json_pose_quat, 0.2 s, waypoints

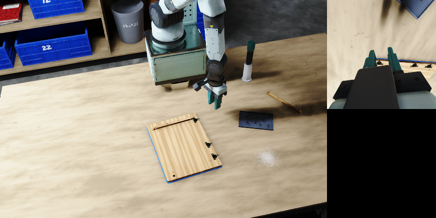R 309 106 86, 0 0 -100, 92 39 0, 32. Camera 1352 -247 1173, -70 9 -71, 18 98 -6
{"arm": {"position": [0.309, 0.106, 0.086], "rotation": [0.002, 0.553, 0.833, 0.000], "gripper": 0.032}}

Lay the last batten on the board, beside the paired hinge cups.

{"arm": {"position": [0.307, 0.157, 0.089], "rotation": [0.002, 0.523, 0.852, 0.001]}}
